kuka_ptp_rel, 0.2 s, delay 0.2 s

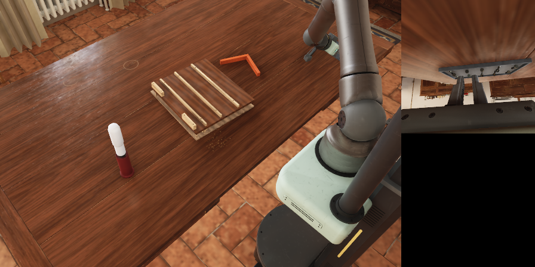R joints 43 57 -2 94 -96 43 -37, 390 -560 29, -18 -79 -59, 97 -22 0, 14. Torso joints 489. Base. Camera -114 730 963, 47 -43 -77, -68 -73 0

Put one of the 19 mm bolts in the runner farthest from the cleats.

PTP_REL {A1 -0.10, A2 0.54, A3 -0.07, A4 -0.31, A5 -0.14, A6 0.01, A7 0.34}
